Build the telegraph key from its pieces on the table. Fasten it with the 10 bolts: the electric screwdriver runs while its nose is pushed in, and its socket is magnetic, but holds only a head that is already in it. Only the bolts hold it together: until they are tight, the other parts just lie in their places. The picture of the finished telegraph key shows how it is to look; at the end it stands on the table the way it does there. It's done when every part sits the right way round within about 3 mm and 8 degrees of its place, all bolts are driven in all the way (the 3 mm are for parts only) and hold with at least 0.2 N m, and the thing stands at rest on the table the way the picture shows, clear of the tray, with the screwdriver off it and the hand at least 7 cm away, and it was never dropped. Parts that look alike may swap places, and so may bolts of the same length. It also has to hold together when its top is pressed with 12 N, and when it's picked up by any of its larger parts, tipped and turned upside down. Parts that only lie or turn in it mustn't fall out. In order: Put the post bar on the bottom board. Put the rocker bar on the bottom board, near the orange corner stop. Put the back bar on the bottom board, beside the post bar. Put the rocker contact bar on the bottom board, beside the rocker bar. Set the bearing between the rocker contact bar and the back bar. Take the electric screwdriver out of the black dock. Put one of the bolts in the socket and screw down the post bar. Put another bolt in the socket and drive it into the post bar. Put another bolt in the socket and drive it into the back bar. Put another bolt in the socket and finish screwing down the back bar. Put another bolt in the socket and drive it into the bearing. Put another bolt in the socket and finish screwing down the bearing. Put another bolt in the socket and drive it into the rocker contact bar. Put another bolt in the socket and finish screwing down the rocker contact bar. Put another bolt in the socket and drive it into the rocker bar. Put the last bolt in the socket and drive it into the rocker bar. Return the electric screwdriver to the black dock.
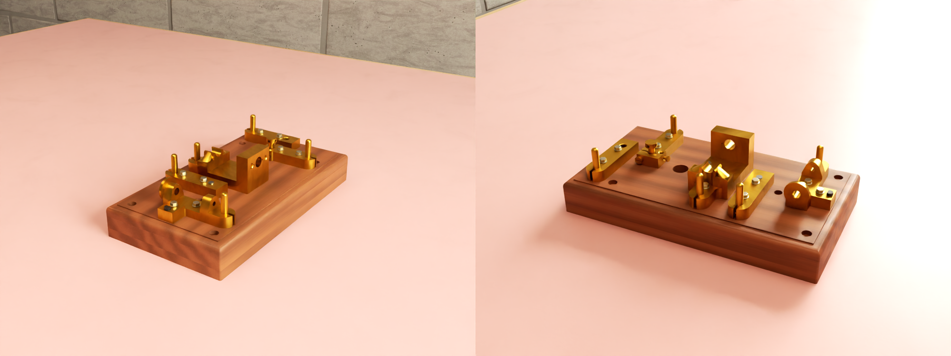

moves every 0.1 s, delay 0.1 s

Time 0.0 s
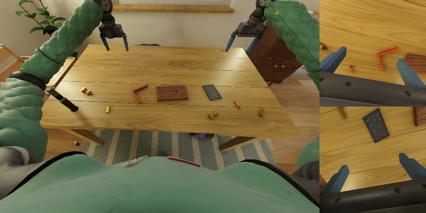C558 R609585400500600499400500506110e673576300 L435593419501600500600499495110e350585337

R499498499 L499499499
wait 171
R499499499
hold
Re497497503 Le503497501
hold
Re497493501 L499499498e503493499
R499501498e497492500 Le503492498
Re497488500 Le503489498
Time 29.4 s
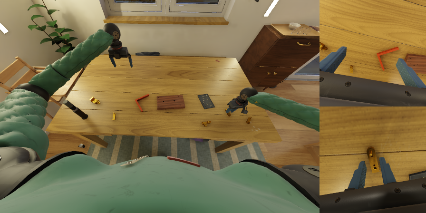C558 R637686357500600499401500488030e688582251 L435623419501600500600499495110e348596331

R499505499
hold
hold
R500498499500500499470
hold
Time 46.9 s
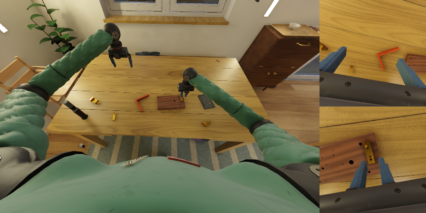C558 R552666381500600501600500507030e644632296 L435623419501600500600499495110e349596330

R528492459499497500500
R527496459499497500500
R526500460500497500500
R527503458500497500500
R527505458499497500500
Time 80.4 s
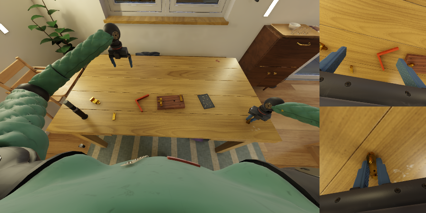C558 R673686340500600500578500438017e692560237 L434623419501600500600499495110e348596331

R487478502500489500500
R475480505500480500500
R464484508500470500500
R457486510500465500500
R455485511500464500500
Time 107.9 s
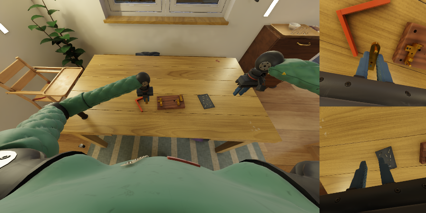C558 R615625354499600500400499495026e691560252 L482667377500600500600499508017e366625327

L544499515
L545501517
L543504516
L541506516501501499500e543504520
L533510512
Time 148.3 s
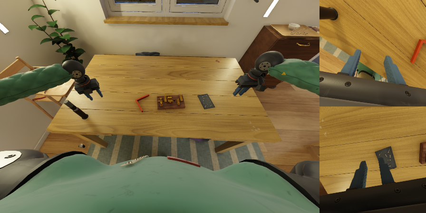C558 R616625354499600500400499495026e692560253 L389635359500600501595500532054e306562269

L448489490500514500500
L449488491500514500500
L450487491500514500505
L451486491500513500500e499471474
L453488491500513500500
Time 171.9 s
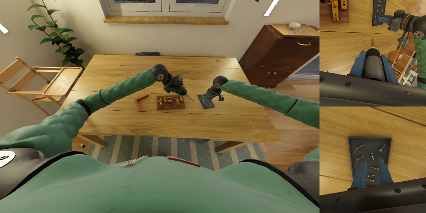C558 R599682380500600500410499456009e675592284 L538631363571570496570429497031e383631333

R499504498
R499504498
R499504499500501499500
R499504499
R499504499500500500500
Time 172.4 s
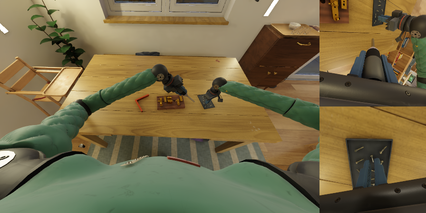C558 R599685380500600500409500458009e674594285 L538631363571570496570429497031e383631333

R500504499
R499504499
R499504499
R499503499
R499501499
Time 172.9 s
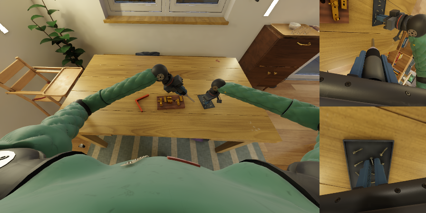C558 R599688379500600499409500458009e674595285 L538631363571570496570429497031e383631333

R499501500
hold
R499498499
hold
hold
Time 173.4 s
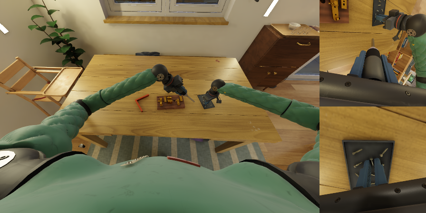C558 R598688379500600499409500458009e674595285 L538631363571570496570429497031e383631333

hold
hold
hold
R500498500500500500491
hold
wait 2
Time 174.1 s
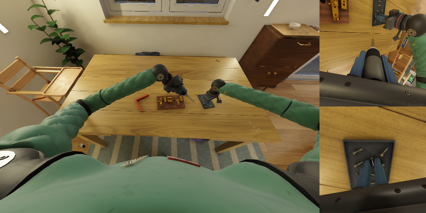C558 R599688380500600499409499458002e674595285 L538631363571570496570429497031e383631333

hold
hold
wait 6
R499498499
R499493499
R499486499500501500500
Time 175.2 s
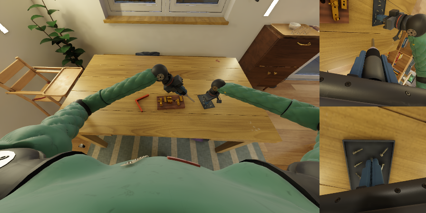C558 R599687380500600499409499458002e674595284 L538631363571570496570429497031e383631333

R497481496498507499500
R493478492495516498500
R487478488491527497500
R482479484488537498500
R480481482486542499500
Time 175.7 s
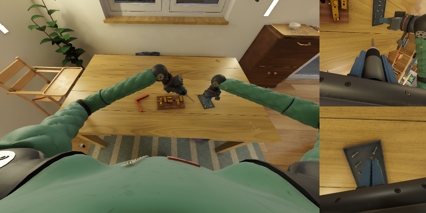C558 R594677375500599488400499495002e673594287 L538631363571570496570429497031e383631333

R479482481486542501500
R478483481486542504500
R478485482487542506500
R477486484488543508500
R476487486490542510500
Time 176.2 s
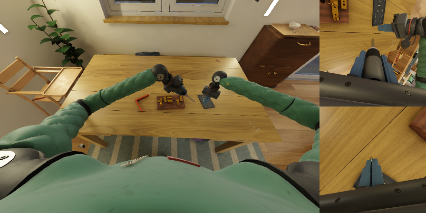C558 R581669366471592473432501574002e674597283 L538631362571570496570429497031e383631333

R476488487492542512500
R476489488494543513500e513496471
R478490490496541513500
R479490492498538513500
R482490494500526509500
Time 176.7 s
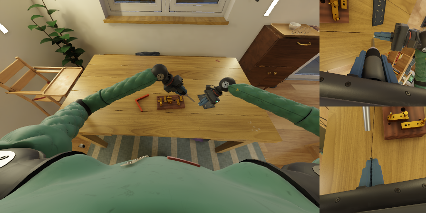C558 R570663362440580498499501600002e681593267 L538631363571570496570429497031e383631333

R487490497501513504500
R492493499500505502500
R496497500500501501500
hold
hold
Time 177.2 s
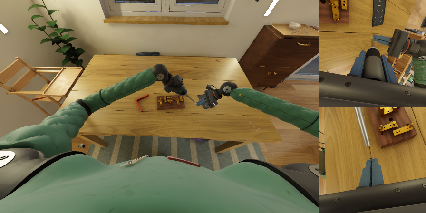C558 R568662362438578503505501600002e682593265 L538631363571570496570429497031e383631333

hold
hold
R499498499
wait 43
L500499498
L501501498
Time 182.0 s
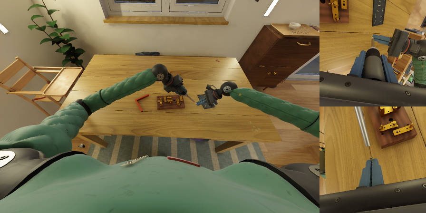C558 R568661362438578503505501600002e682593265 L538631363571570496570429497031e383631333

L503503498
L505505498
L506505498
L506504498
L504503498
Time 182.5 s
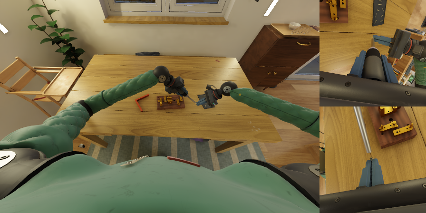C558 R568661362438578503505501600002e682593265 L541634362571570496570429497031e386633333

R499498499 L503502499
L502502499
L502502499
L503502499
L504503499
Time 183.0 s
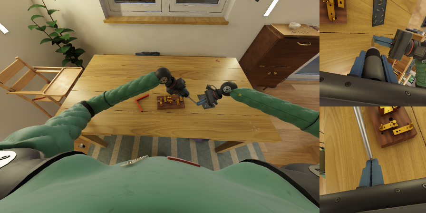C558 R568662362438579503505501600002e682592265 L543636362571570496570429497031e387634333

L503503498
L503503498
hold
hold
hold
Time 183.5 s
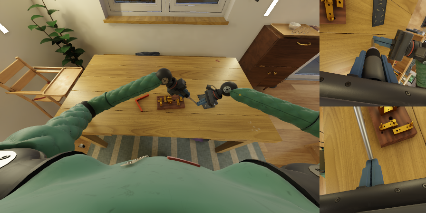C558 R568662362438579503505501600001e682592265 L544637362571570496570429497031e388634333

R497496499 L500499499
L499499499
L499498498
L499499498
hold
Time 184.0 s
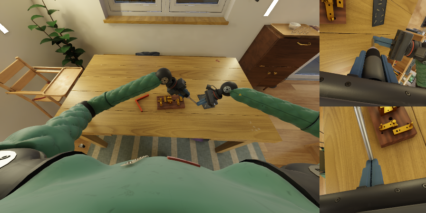C558 R568662362438579503505501600000e682592265 L543636362571570496570429497031e388634333

hold
hold
hold
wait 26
R498497499500500500514
R498498499500500500513 L499499499
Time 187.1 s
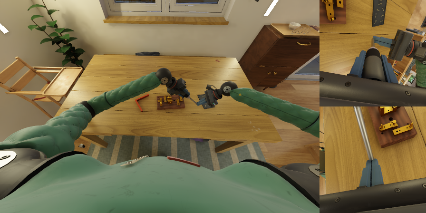C558 R568662362438578503505501600000e682592265 L544636362571570496570429497031e388634333

L498498499
hold
hold
hold
hold
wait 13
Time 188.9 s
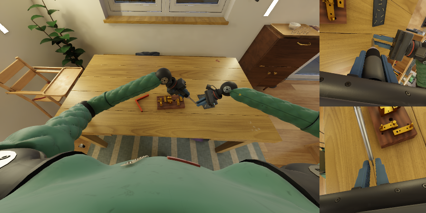C558 R568661362438578503505501600014e681593265 L543636362571570496570429497031e388634333

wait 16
R501497499 L497496499500500500500
R505491499 L493492500500500501500
R511489502500500498505 L491489505500500505500
R520494511500499491500 L494490519501500517500
R528504522500497484506 L499493533502500529500
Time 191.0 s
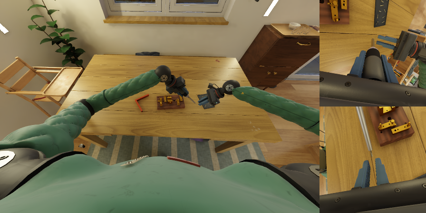C558 R573659364442582502505500600019e683590265 L541634366562578496578438497031e390628340

R532514530500496480500 L505496541502501537500
R533521533500496476504 L507498543502500539500
R532523534500496474500 L506499534502500533500e559450542
R531522534501496474500 L504502524502500525500
R527523530502497476500 L501506513502500515500
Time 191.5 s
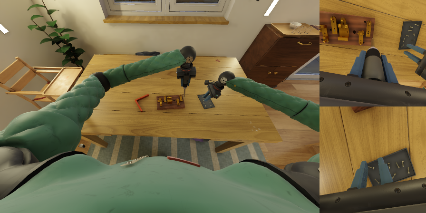C558 R590670380480598499497501600024e675594279 L544635384506600499600494495031e417602362

R522524524502497479500 L499509504501500506500
R512522514501498488500 L498506500
R504518505500499495505
R501511500500500498500
R500503499
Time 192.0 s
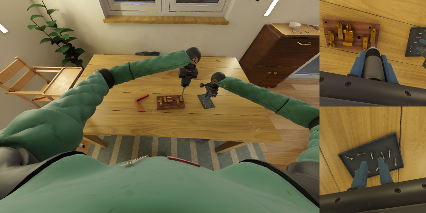C558 R597681388500600499495501600029e670599287 L544638386501600500600499495031e421602363

hold
hold
hold
hold
R499498499500500500503
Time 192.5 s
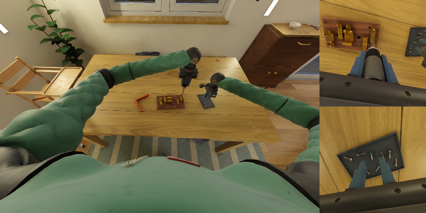C558 R597681388500600499495501600029e670599287 L544638386501600500600499495031e421602363

R499498499
hold
R499498499501500500494
hold
hold
hold
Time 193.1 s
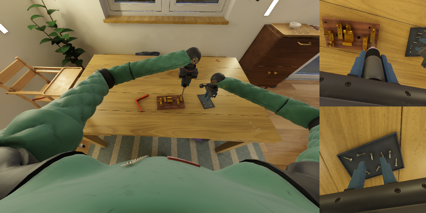C558 R597681388500600500495500600026e670599287 L544638386501600500600499495031e421602363

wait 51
L499499499
L499500499
L499502499
L499502499
L499503498
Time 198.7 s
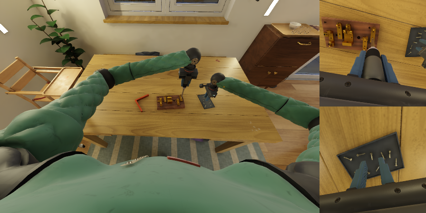C558 R597681388500600500495500600026e670599287 L544640386501600500600499495031e421603363

L499503498
L498504499
L498504499
L499504499
L499504499
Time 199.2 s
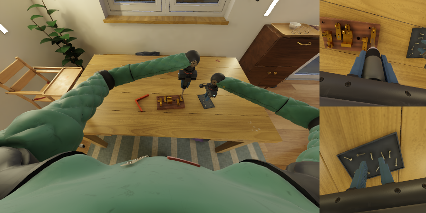C558 R597681388500600500495500600026e670599287 L544643386501600500600499495031e420604362

hold
hold
hold
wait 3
L500498499
L500499500
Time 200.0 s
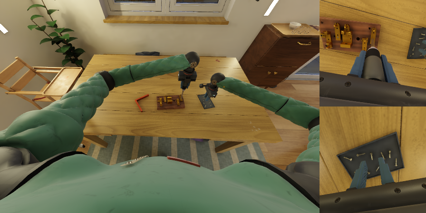C558 R597681388500600500495500600026e670599287 L544644386501600500600499495031e420605362

hold
L499498500
L498498500
L497498499
L497499498
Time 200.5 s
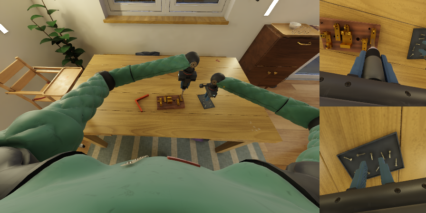C558 R597681388500600500495500600026e670599287 L544645386501600499600499495031e420605362

L498499497
L499499497
L500499497
L501499498
L501499500
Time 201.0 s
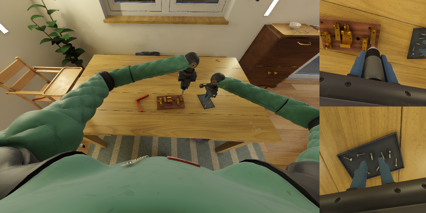C558 R597681388500600500495500600026e670599287 L544645386501600500600499495031e420605362

hold
L498499499
hold
hold
hold
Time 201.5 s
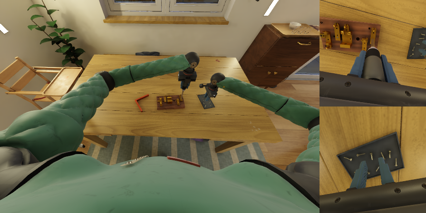C558 R597681388500600500495500600026e670599287 L544645386501600500600499495031e420605362

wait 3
L498499499
L497499499
L496499498
hold
L498499499
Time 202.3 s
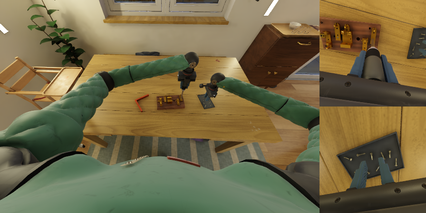C558 R597681388500600500495500600026e670599287 L544645386502600500600498495031e419605362

L499499501
L500499501
L501498500
L501498499
L501498498
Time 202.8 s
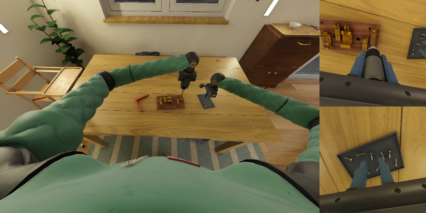C558 R597681388500600500495500600026e670599287 L544645386501600499600499495031e420605362

L500498497
L498498497
hold
hold
L499498499
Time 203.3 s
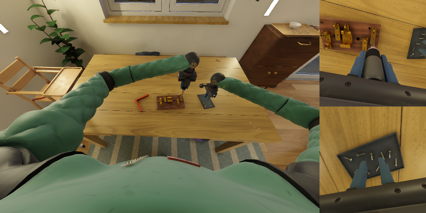C558 R597681388500600500495500600026e670599287 L544645386501600500600499495031e420605362

L499498500
hold
hold
hold
hold
hold
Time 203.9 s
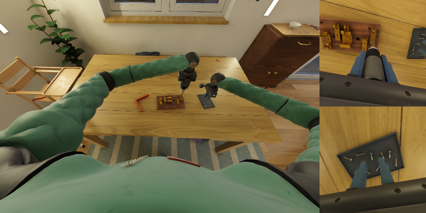C558 R597681388500600500495500600026e670599287 L544645386501600500600499495031e420605362

L499500499
L499502499
L498503498
hold
hold
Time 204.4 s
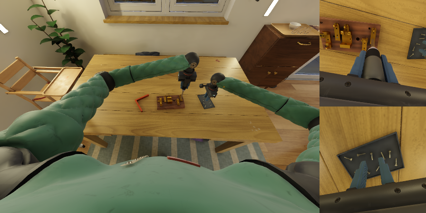C558 R597681388500600500495500600026e670599287 L544645386502600500600498495031e420606362

L499503499
hold
hold
hold
hold
